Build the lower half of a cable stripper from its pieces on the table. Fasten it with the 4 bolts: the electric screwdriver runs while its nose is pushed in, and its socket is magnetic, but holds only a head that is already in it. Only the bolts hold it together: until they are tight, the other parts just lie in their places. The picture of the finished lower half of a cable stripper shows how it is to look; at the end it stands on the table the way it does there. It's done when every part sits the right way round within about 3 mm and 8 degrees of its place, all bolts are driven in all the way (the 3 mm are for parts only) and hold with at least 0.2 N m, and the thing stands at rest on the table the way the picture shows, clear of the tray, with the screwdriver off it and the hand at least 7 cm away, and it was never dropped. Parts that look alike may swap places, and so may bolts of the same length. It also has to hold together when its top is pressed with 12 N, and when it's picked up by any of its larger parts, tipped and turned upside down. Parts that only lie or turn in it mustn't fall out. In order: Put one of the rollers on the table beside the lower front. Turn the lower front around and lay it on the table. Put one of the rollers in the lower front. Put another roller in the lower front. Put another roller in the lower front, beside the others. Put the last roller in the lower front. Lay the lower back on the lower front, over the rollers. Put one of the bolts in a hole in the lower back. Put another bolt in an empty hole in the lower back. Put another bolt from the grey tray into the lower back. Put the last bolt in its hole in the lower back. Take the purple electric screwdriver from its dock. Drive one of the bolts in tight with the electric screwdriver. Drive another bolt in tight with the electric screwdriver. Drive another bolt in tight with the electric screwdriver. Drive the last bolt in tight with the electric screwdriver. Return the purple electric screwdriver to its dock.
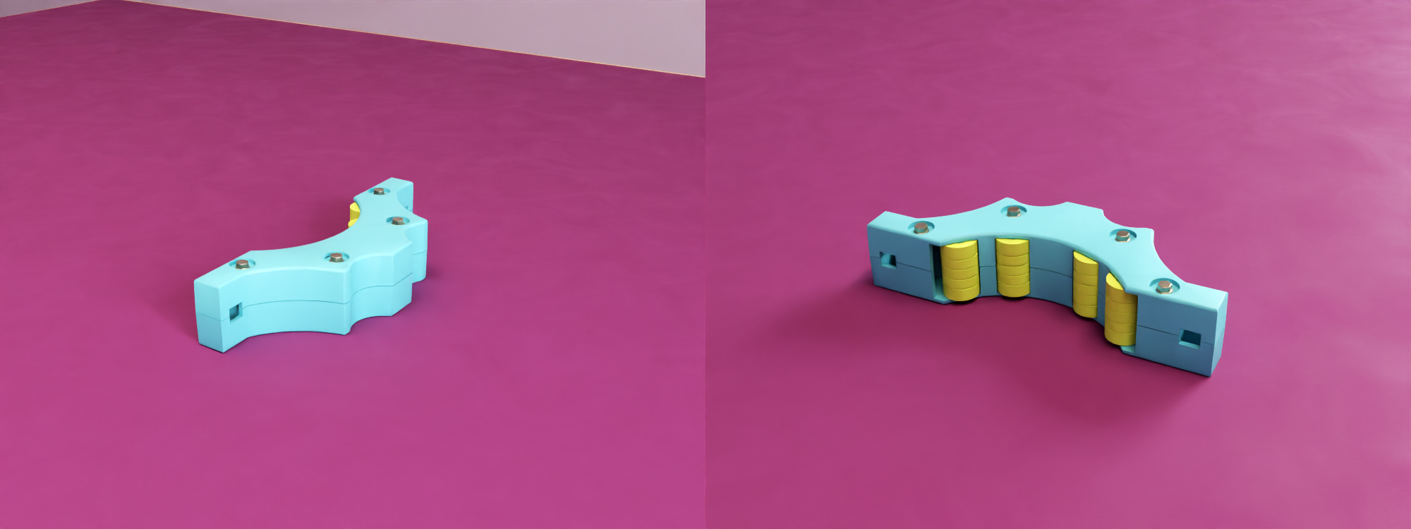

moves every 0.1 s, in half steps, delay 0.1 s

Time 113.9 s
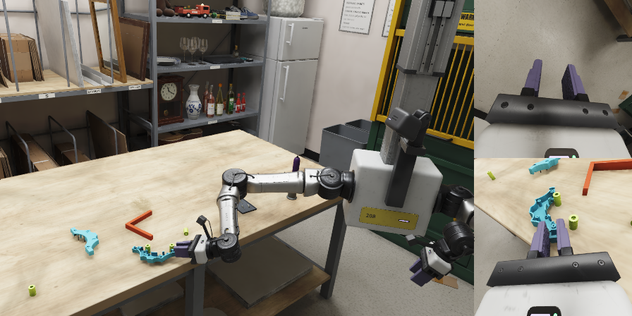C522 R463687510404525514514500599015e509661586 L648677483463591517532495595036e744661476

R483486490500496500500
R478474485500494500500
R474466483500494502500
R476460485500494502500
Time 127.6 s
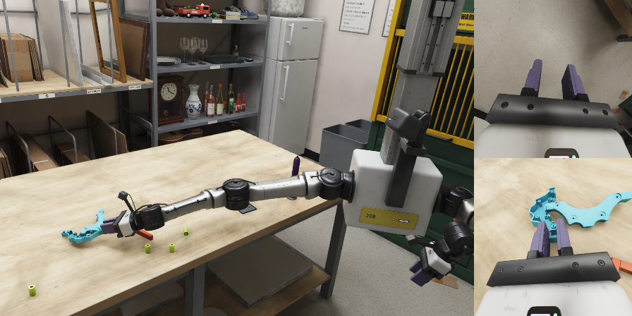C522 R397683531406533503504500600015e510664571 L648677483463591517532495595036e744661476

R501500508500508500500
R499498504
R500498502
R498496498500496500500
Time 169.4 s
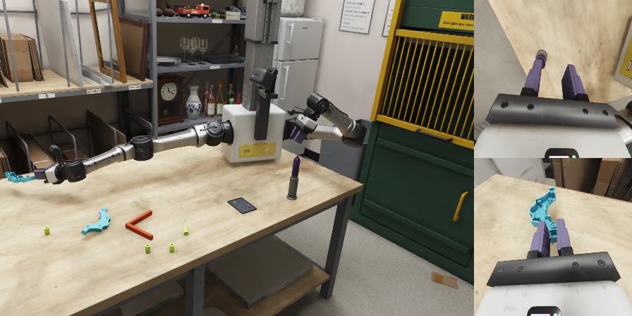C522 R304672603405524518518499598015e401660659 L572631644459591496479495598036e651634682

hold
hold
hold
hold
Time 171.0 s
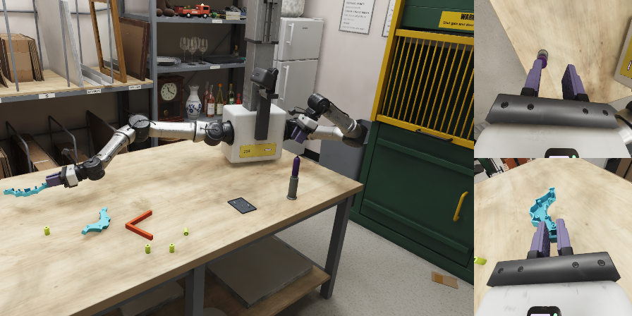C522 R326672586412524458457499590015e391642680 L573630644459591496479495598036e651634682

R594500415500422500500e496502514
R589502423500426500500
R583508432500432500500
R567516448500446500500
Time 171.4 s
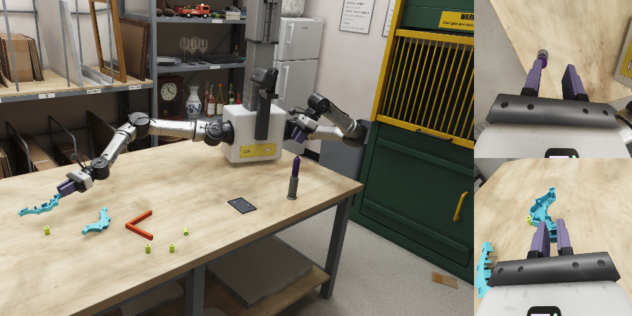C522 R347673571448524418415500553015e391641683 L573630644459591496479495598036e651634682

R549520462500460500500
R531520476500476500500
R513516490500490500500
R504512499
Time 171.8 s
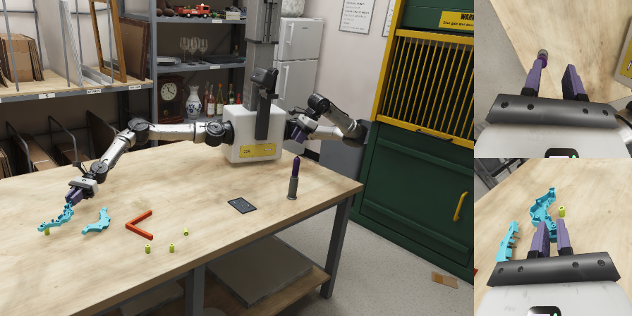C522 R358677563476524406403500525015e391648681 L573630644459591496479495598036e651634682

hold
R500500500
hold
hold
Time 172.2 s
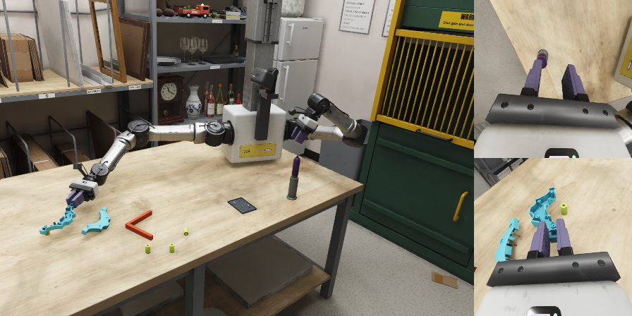C522 R359678563477524406403500524015e390650681 L573630644459591496479495598036e651634682

hold
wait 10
R500504500
R500508500
R500516500
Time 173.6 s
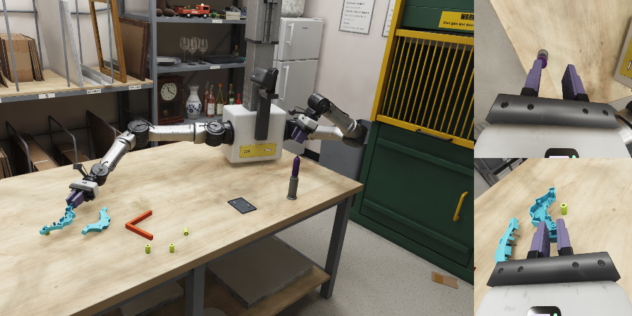C522 R359679563477524406403500524015e390650681 L573630644459591496479495598036e651634682

R498526500
R498528500
R500528500
R500522500
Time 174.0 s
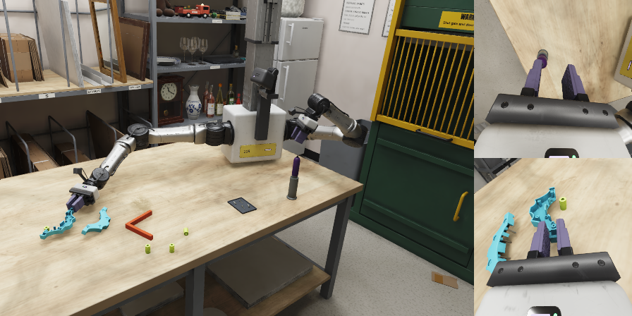C522 R359684563477524406403500524015e391654681 L573630644459591496479495598036e651634682

R500512500
hold
R500500502
R498498502498504498500
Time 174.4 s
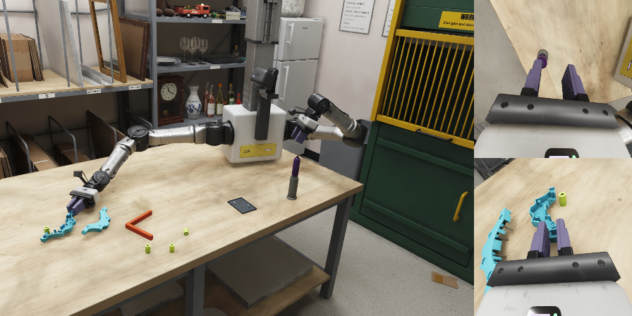C522 R359687563477524406403500524015e391656681 L573630644459591496479495598036e651634682

R496500501498506498500
R496502501500508500500
R496500503500510502500
R495500507500510502500
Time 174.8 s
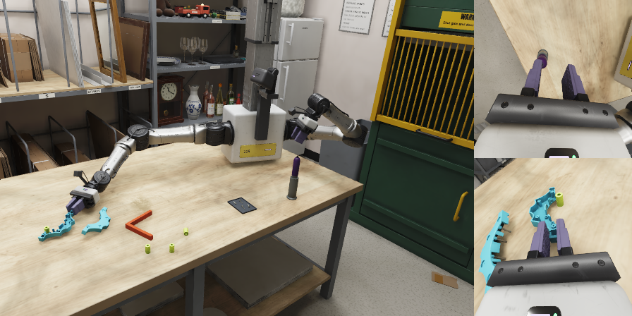C522 R358687563472524407404500529015e391655680 L573630644459591496479495598036e651634682

R493500509500512500500
R494500513500516500500
R494498517500520500500
R495498522500522500500
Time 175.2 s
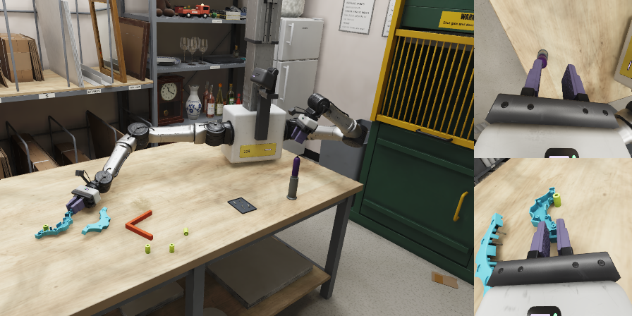C522 R357687566462524410408500539015e391653681 L573630644459591496479495598036e651634682

R498500528500524500500
R502500534500526500500
R503502541500528500500
R509502543500526500500
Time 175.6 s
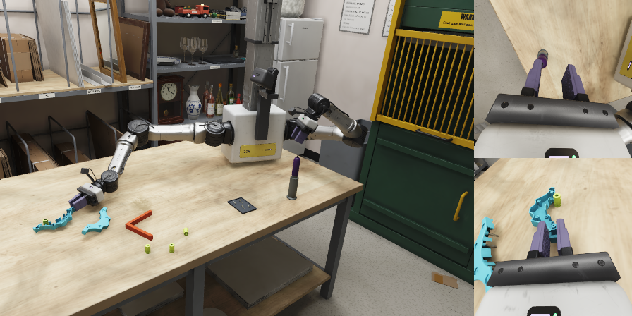C522 R356687571446524419417500555015e390650684 L573630644459591496479495598036e651634682

R513500544500524500500e495498524
R515500544500522500500
R516500546500522500500
R516500546500522500500
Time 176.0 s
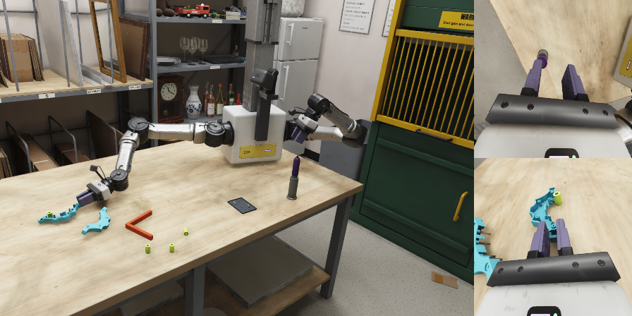C522 R359687581433524430428500569015e389649689 L573630644459591496479495598036e651634682

R516500548500520500500
R516498548500520500500
R518498549500518500500
R520498547500518500500e497500520
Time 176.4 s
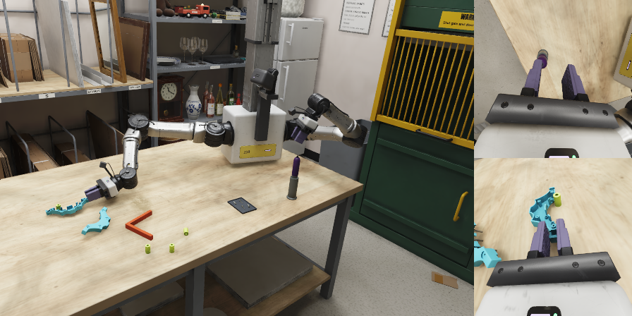C522 R363686591423524441440500580015e388647693 L573630644459591496479495598036e651634682

R522498547500518500500
R522498545500516500500
R523498543498516500500
R523498543498516500500
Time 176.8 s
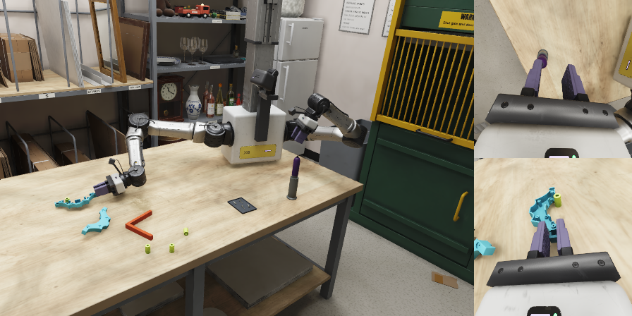C522 R367686601416524451450500587015e388646697 L573630644459591496479495598036e651634682

R522498545500516500500
R524500545500514500500
R527502544500514500500e498502512
R525502541500514500500
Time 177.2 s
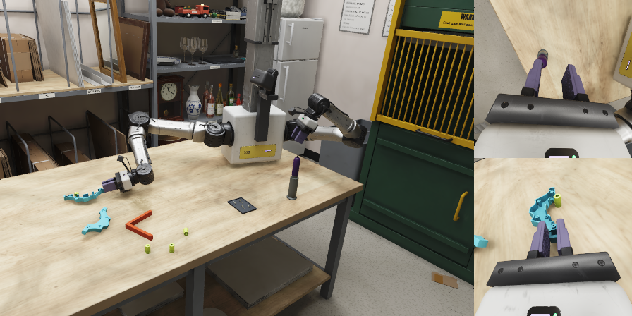C522 R372686611411524461460501592015e387645700 L573630644459591496479495598036e651634682

R524500535500512500500
R520500531500510500500
R517502526500508500500
R514502520500506500500
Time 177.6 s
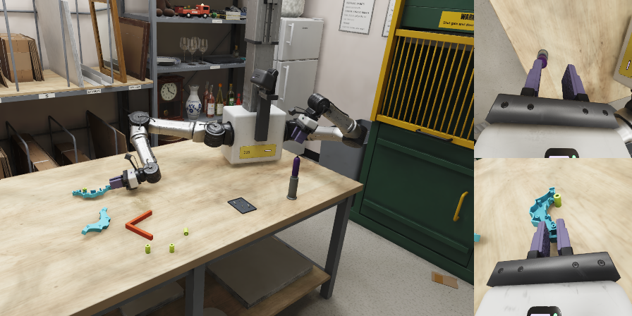C522 R377686618408524469468500595015e387645702 L573630644459591496479495598036e651634682

R510502513500506500500
R507500509
R505500505
hold
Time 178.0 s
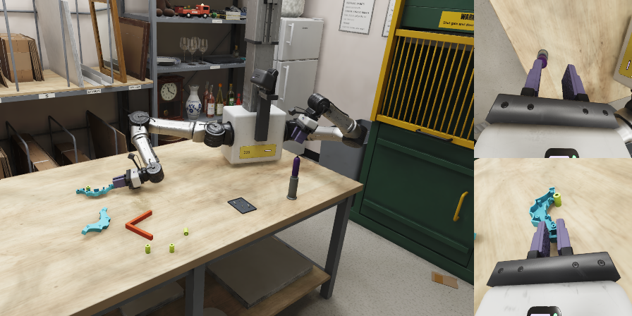C522 R379686621407525472471500596015e387645702 L573630644459591496479495598036e651634682

R496502498
R493498489500498502500
R490492483500496502500
R487480478500494500500
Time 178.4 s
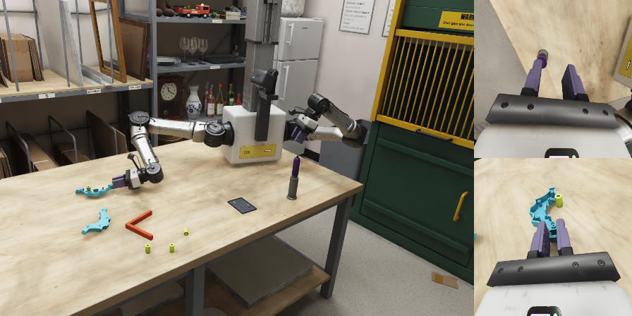C522 R378686620407524471470500595015e387645702 L573630644459591496479495598036e651634682

R485470478500492500500
R486460480500494500500e498502512
R490454483500494500500
R494462487
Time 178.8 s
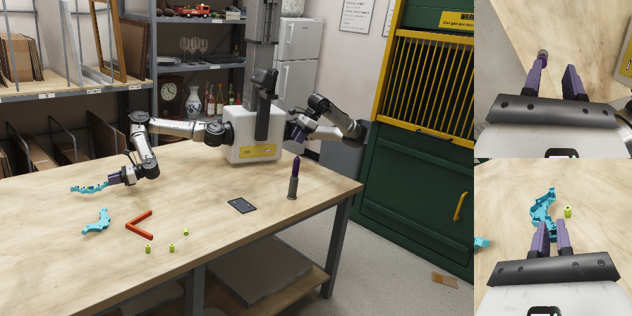C522 R376679615409524467466500594015e387645703 L573630644459591496479495598036e651634682

R497478492
R499488496
hold
hold
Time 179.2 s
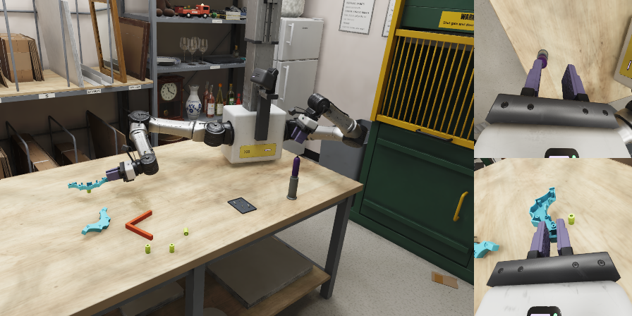C522 R375674614409524466465500594015e387644704 L573630644459591496479495598036e651634682

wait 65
R500498500
R502496500500496500500
R506494499500494500500
R517494494500484498500
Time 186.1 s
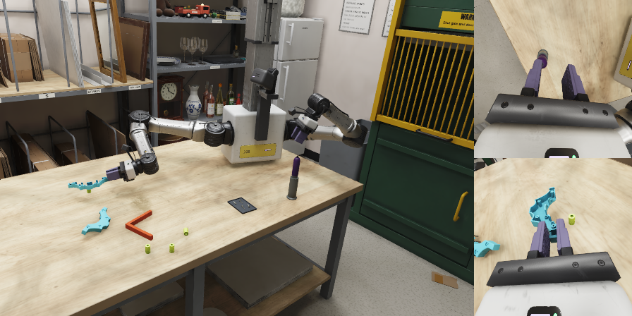C522 R375674614410524464463500593015e387644705 L573630644459591496479495598036e651634682

R536492486501468496500
R557490481502450496500e500490544
R576490475505432495500
R592488471505420493500
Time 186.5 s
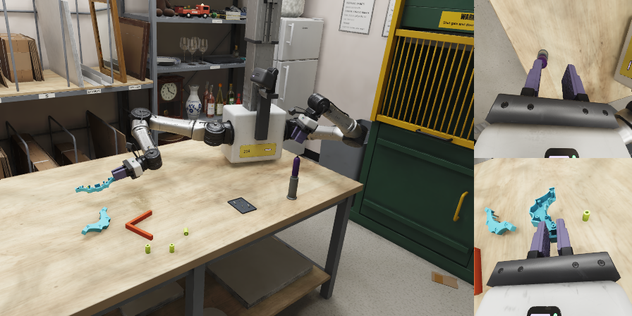C522 R385672611424527441438500579015e387642711 L573630644459591496479495598036e651634682

R601488471507414495500e511480560
R604486473509410495500
R608484475509408495500
R608482477508410497500
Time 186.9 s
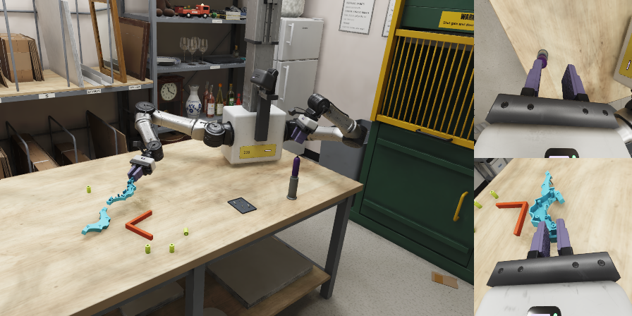C522 R408669607476534409403500526015e389637722 L573630644459591496479495598036e651634682

R607484479510410499500
R607484479510410501500
R605486481508410503500
R603488483507410505500e522432406
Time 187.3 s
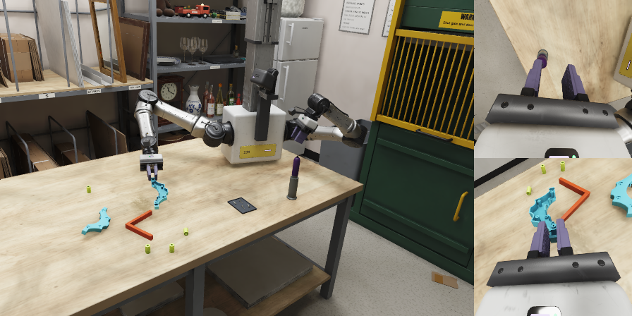C522 R430666605536541416408500461015e393621718 L573630644459591496479495598036e651634682

R601490487507410505500
R590498489507418505500
R575510494505430505500
R555520495503448504500
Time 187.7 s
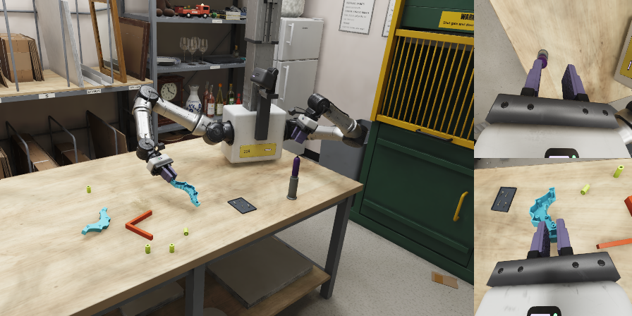C522 R448664604576547455449501414015e397611697 L573630643460591496479495598036e651634682

R535530496501466504500
R519530496502482502500
R508524499
R502514498e499504492
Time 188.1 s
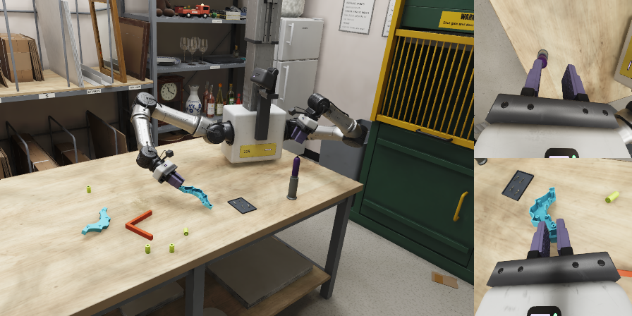C522 R455670603583550474470501405015e397616685 L573630644460591496479495598036e651634682

R500506500
hold
hold
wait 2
R498504498
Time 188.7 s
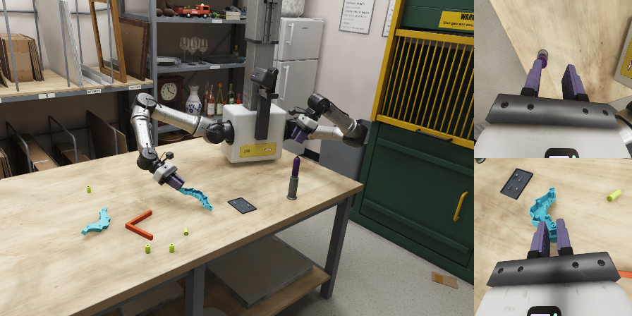C522 R455672603583550474470501405015e397617684 L573630644459591496479495598036e651634682

R498510498
R498516500
R496522501
R496528501
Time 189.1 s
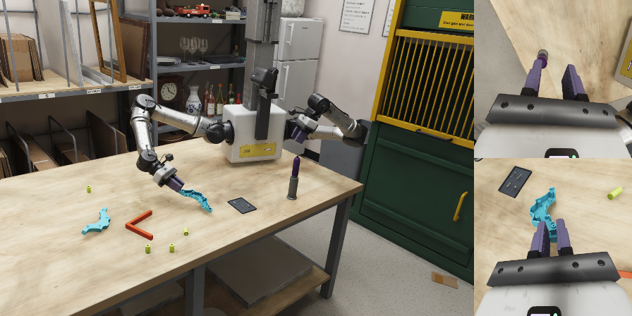C522 R454674603583550474470501405015e397618684 L573630644459591496479495598036e651634682

R496532499
R496534499
R494538499
R496538499500500500500
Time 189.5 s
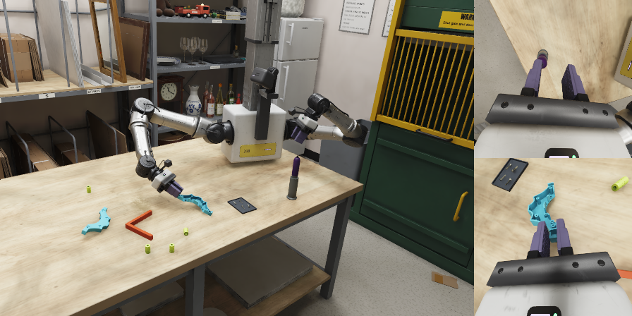C522 R453681603583549474470501405015e395622682 L573630644459591496479495598036e651634682

R496538499
R498534500
R498528502
R500522502
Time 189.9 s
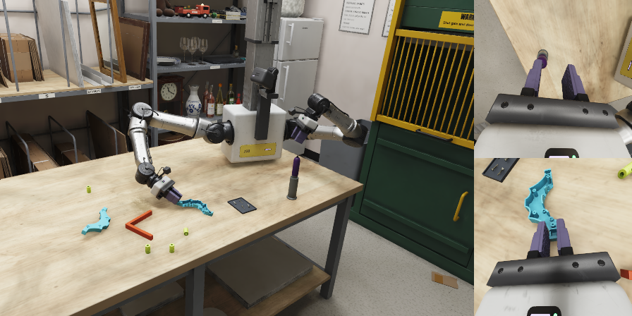C522 R452689603583549474470501405015e394628680 L573630644459591496479495598036e651634682

R500516500
R500510500
hold
hold
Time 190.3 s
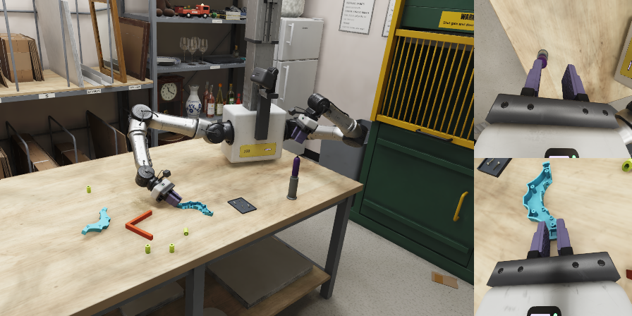C522 R452692603583549474470501405015e394630680 L573630644459591496479495598036e651634682

hold
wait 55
R500500500500498500521
hold
hold
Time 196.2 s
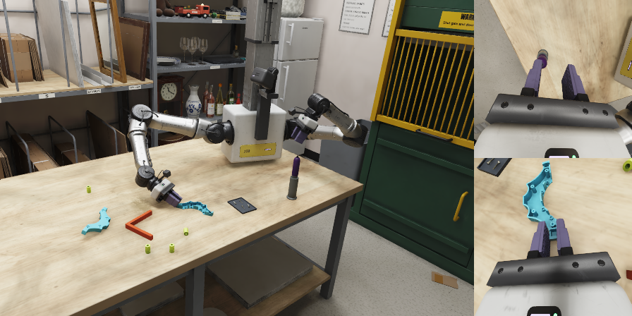C522 R452692603583549475470501405015e394630680 L573630644459591496479495598036e651634682

hold
hold
hold
hold
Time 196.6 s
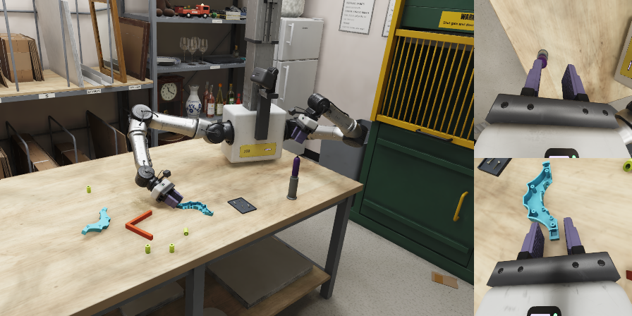C522 R452692603583549475470501404036e394630679 L573630644459591496479495598036e651634682

R500496500
R500488500
R500474500
R500460500e507470509
R500454498
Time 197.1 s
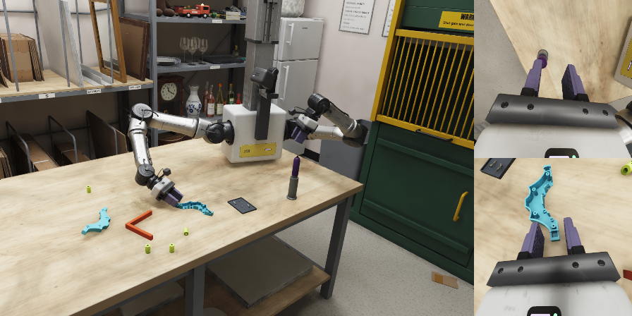C522 R452689603583549475470501404036e394628680 L573630644459591496479495598036e651634682

R502454498
R502460498
R500474500
R500486502
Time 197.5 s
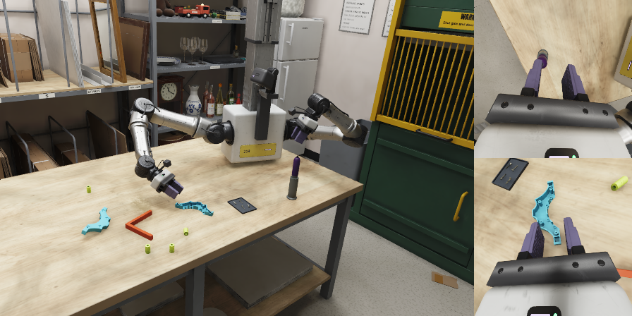C522 R452679603583549475470501404036e396622682 L573630644459591496479495598036e651634682

hold
hold
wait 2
R500498498 L500498500
R500490500 L500490500
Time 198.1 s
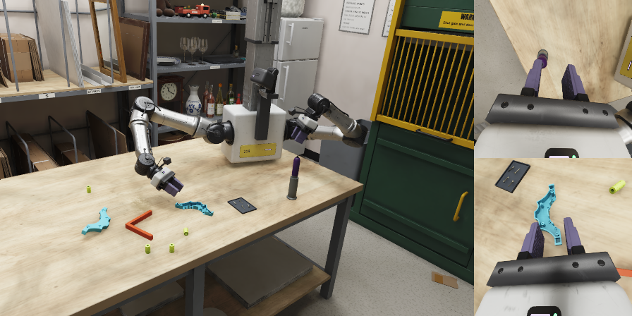C522 R452677603583549475470501404036e396621683 L573630644459591496479495598036e651634682

R500480500e502476500 L500480500e500480500
R498470500e500464498 L500472500
R498464498e500458498 L500464500e502460500
R500458500e500454500 L500456500e500456500
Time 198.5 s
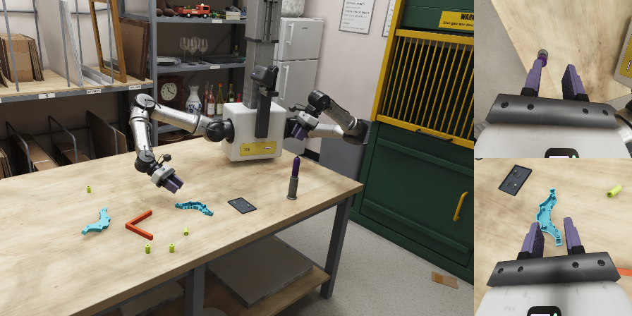C522 R452673603583549475470501404036e396616683 L573626644459591496479495598036e651630682

R500446500e500446502 L500446500e500446500
R500440500e498438500 L500440500e500440500
R500436500e498432500 L500436500e502434498
R500430500e494428499 L500430500e502430498
